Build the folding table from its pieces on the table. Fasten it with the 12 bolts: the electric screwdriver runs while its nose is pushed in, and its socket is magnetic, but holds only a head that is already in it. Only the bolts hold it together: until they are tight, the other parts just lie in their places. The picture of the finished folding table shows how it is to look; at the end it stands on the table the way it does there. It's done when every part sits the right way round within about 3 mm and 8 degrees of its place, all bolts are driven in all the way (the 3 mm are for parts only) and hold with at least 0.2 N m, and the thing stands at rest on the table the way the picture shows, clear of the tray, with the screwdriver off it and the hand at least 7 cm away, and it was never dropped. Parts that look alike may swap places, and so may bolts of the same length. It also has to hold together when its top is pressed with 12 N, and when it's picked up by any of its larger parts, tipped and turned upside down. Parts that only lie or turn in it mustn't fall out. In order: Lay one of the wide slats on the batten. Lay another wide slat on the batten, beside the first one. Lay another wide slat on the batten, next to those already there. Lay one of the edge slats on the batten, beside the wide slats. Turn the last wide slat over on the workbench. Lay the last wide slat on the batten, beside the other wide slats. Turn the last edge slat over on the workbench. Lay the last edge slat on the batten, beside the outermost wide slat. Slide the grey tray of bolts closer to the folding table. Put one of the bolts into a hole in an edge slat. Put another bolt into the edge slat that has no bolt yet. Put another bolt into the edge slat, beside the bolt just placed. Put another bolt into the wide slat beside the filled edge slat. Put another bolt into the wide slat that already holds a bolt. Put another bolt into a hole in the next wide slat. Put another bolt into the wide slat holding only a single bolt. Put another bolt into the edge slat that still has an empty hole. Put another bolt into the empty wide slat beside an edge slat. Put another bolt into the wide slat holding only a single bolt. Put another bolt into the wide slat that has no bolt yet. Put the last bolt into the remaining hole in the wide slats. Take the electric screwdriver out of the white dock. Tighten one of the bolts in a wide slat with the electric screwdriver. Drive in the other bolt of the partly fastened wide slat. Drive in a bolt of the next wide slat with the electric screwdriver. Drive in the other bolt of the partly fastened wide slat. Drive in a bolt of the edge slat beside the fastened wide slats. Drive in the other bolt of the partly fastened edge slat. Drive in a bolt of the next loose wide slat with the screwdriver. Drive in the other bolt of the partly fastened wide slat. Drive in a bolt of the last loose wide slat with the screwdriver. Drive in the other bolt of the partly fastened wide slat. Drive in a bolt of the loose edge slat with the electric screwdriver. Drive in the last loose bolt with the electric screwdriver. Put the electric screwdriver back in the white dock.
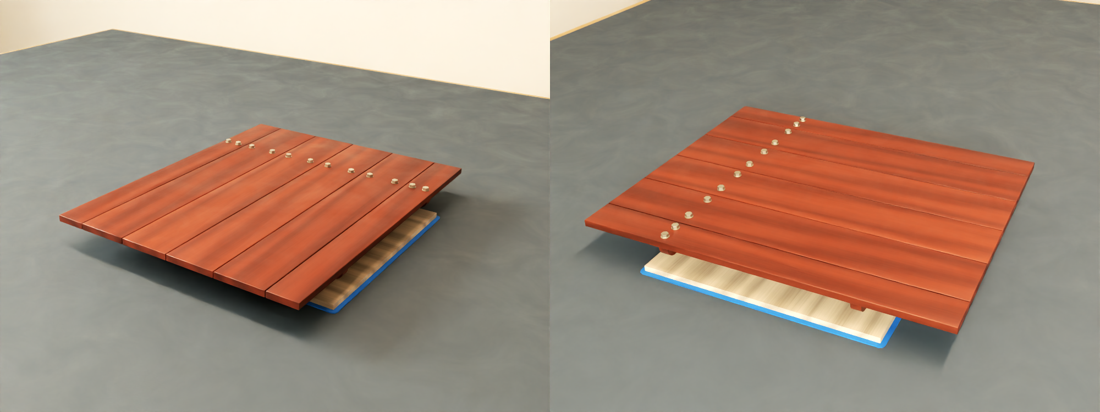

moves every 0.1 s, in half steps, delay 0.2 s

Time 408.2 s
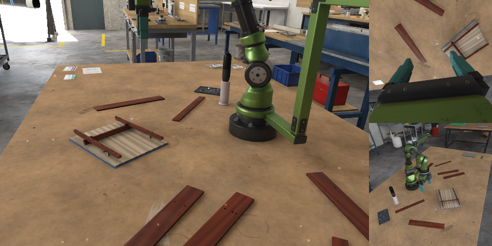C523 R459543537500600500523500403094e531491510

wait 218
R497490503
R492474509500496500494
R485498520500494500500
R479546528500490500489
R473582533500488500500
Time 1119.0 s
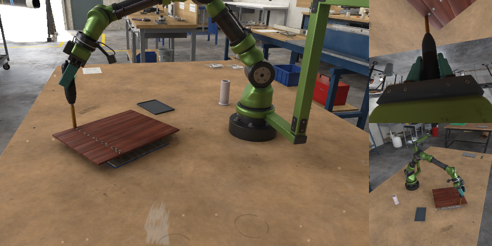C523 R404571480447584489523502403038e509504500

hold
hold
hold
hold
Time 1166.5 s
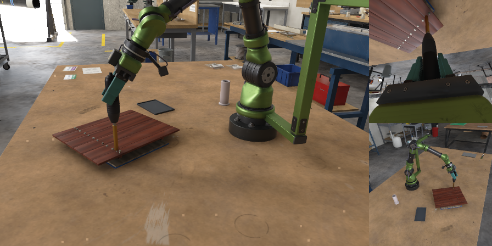C523 R446570442447584489523502403038e536490488

hold
hold
hold
R500510503
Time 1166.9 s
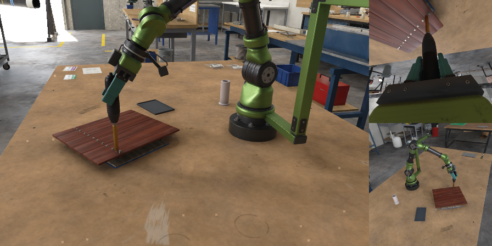C523 R446570442447584489523502403038e536490488

hold
R498512501
hold
R498510501
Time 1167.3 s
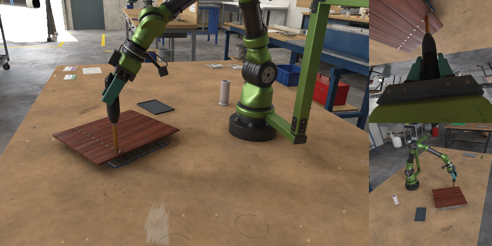C523 R446570442447584488523501403038e536490488

hold
hold
hold
hold
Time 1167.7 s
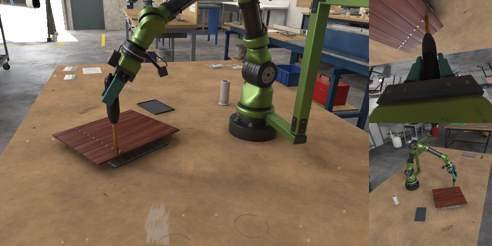C523 R446571442447584489523502403038e535491488

hold
hold
R500510500
hold
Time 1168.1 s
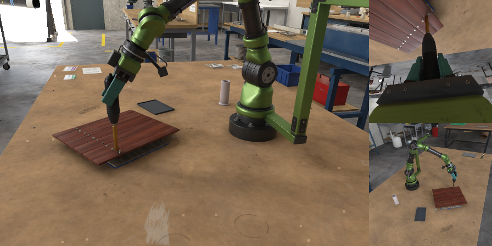C523 R446571442447584489523502403038e535491488

hold
hold
R501510502
hold
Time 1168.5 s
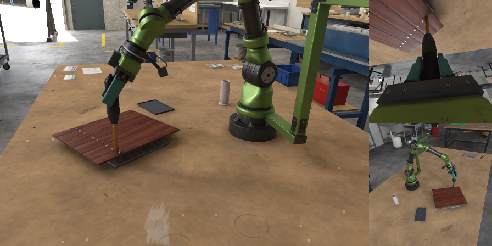C523 R446571442447584489523502403038e535491487

R501510502
hold
R500510503
hold
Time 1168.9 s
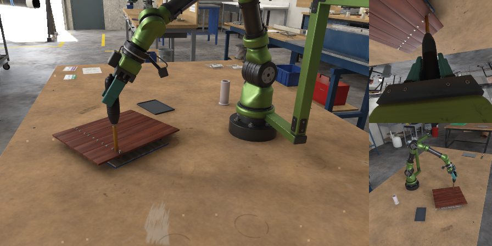C523 R446571442447584489523502403038e536491487

R500510500
R500510500
hold
hold
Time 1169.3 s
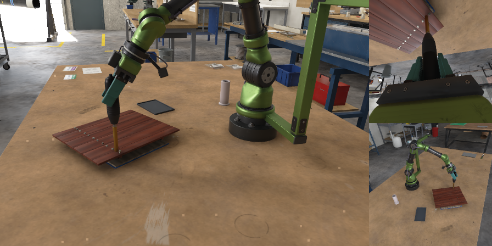C523 R446571442447584489523502403038e536491487

R500512500
hold
R500510503
hold
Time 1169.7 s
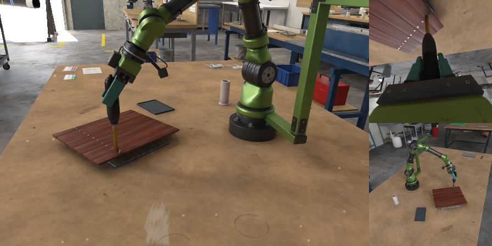C523 R446571442447584489523502403038e535491487

hold
hold
hold
hold
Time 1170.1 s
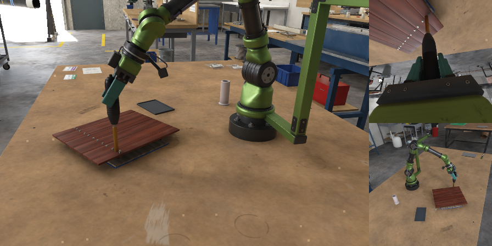C523 R446571442447584489523502403038e535491487

hold
hold
hold
hold
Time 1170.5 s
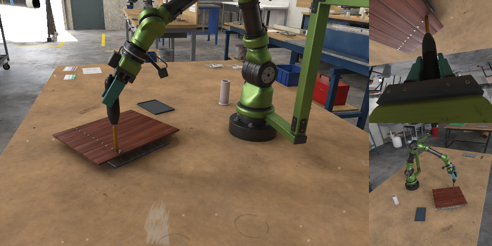C523 R446571442447584489523502403038e535491487

hold
hold
hold
hold
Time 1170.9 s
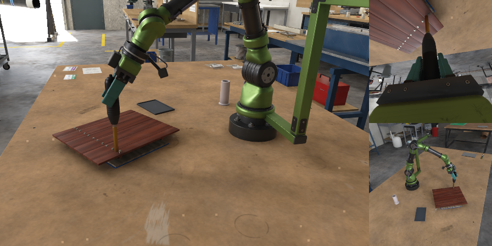C523 R446571442447584489523502403038e535491487

hold
hold
hold
hold
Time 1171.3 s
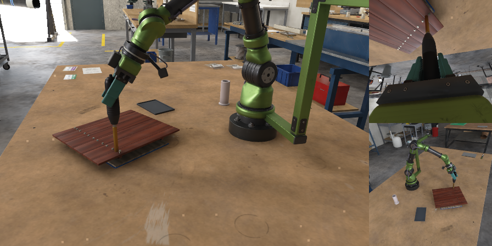C523 R446571442447584489523502403038e535491487

hold
hold
hold
hold
hold
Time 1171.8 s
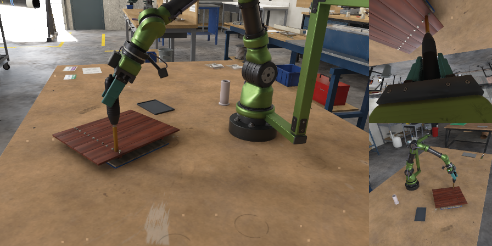C523 R446571442447584489523502403038e535491487

R501502502
R500490500
R503480500
R506470498
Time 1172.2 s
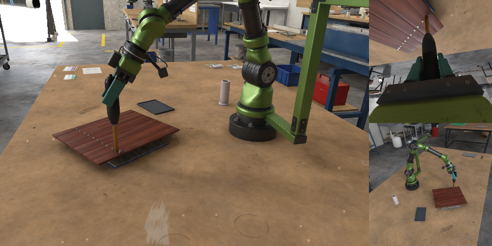C523 R446571442447584489523502403038e536491488

R512474493
R515494487
R513506487
R505506493
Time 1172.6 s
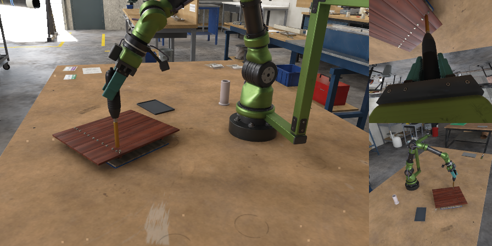C523 R447567442447584489523502403038e538490488

R500506500
R498506501
R498508501
R500508500
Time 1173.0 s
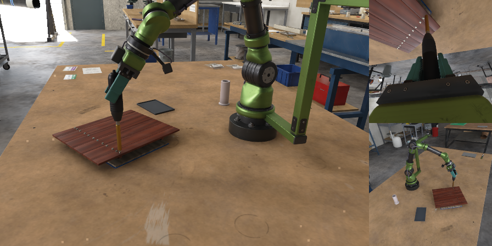C523 R449568440447584489523502403038e538490488

R500508500
R501506502
R501508502
R500510503
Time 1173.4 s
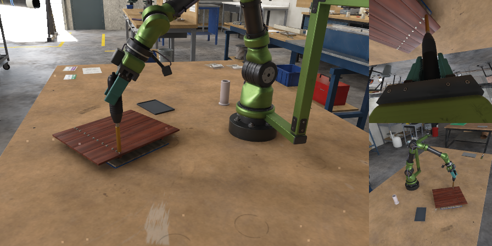C523 R448569440447584489523502403038e537490487

R501512502
hold
hold
R501510502
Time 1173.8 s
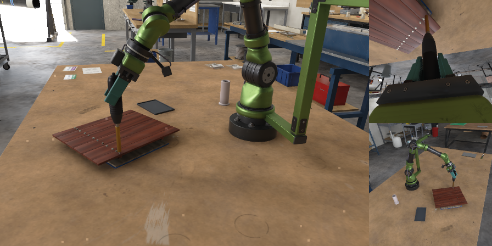C523 R448570440447584489523501403038e537490487

hold
hold
hold
hold
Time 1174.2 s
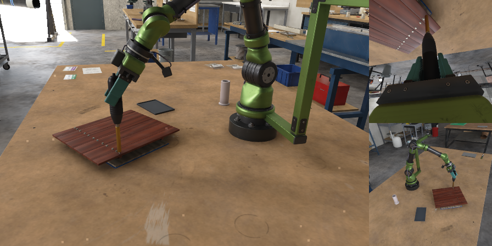C523 R448570440447584489523502403038e537490487

hold
hold
hold
hold
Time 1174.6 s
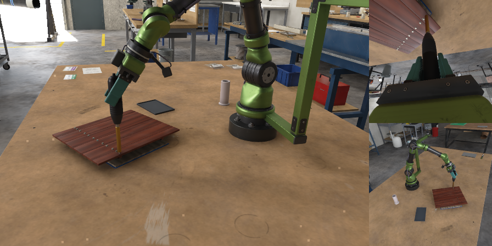C523 R448570440447584489523502403038e537490487

R501510502
hold
R501510502
R501510502
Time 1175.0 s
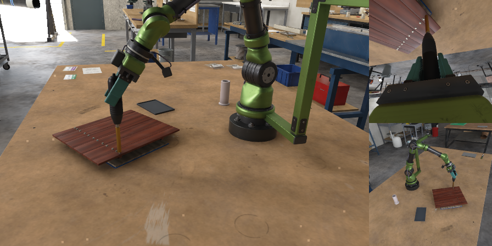C523 R448570440447584489523501403038e537490487

hold
R501510502
hold
R501510502
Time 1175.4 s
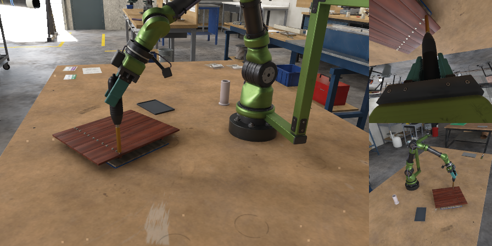C523 R448570440447584489523501403038e537490487

hold
hold
hold
R501510502
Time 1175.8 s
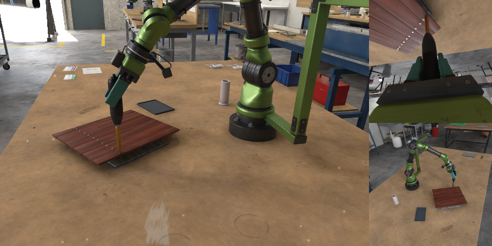C523 R448570440447584488523501403038e537490487

hold
R503512500
hold
hold
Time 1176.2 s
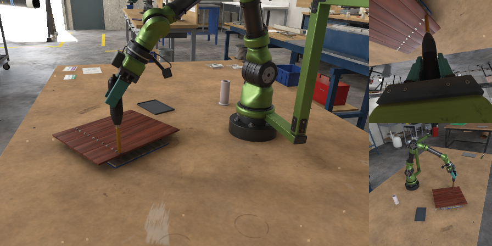C523 R448571440447584488523501403038e537490487

hold
hold
hold
R500512500
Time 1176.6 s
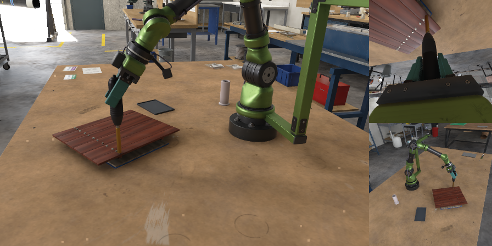C523 R448571440446584489523502403038e537490487

hold
R501510502
hold
hold
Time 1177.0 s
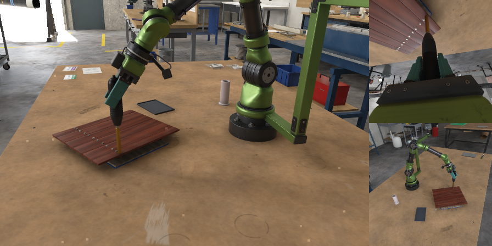C523 R448571440447584489523502403038e537490487

hold
hold
R501510502
hold
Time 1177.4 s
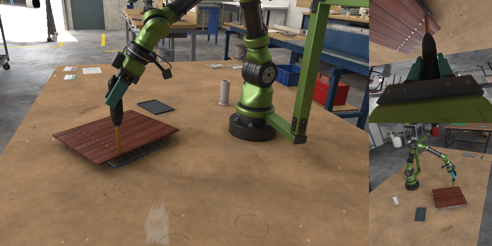C523 R448571440447584489523502403038e537490487

hold
R500510503
hold
hold
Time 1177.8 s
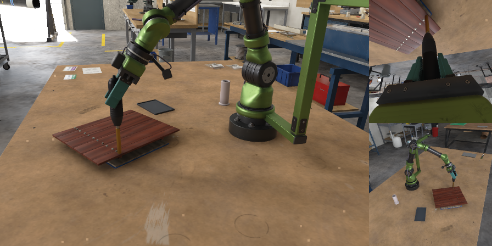C523 R448571440447584488524502403038e537490487

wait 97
R501508502
R501496502
R500480503
R500464503
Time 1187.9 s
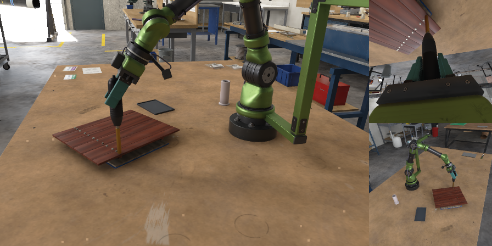C523 R448571440447584489523501403038e537490487

R502444509502502499500
R509446534500514500500
R516456564498524501500
R523476587500532500500
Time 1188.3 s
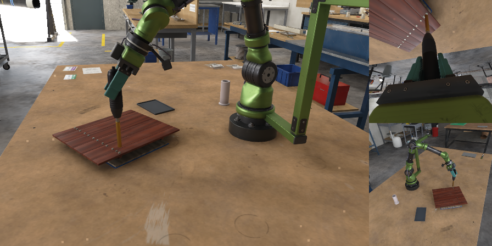C523 R448564441447584489523502403038e539489489

R524488599500536500500
R525492603500538500500
R527490605500540500500
R529488605502540499500
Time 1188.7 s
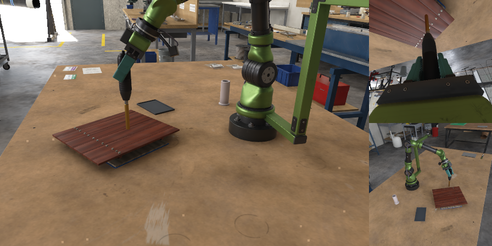C523 R453558458446584501501501400038e548487495

R531490604502538499500
R530492600500538500500
R533494597500540500500
R533492597500542500500
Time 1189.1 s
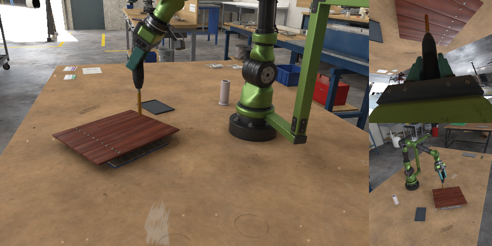C523 R459556481449584516472502404038e558486500

R534490599502544499500
R540490599502544499500
R545492595500544500500
R548492593500546500500
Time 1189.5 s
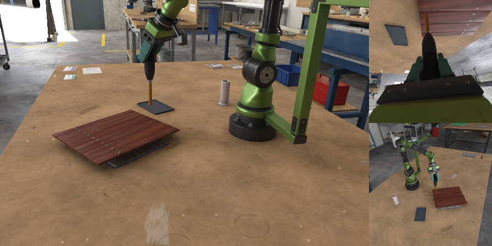C523 R466555502456584531444502417038e564486503

R552492589502548499500
R557490585500550500500
R561490584500552500500
R566490580502552499500
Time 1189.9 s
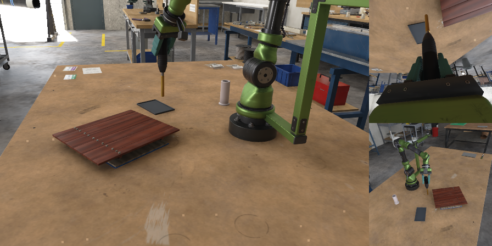C523 R477553522470584544419502441038e570487504

R569492578502554499500
R575494576500554500500
R581496573500556500500
R584494571502556499500
